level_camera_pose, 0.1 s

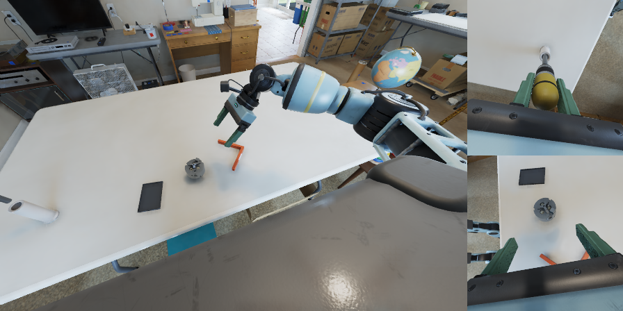R -38 382 386, -59 77 -25, -39 0 92, 99. L -644 266 164, 1 100 0, 38 0 -92, 35. Base. Head -20 53. Camera 576, 0 80 60, 100 0 0
R491595346441577475461500592099 L339566291501600500538500408035 B500500500 E500500

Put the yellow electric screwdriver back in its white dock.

R491596347 L337572290501600500538500408001
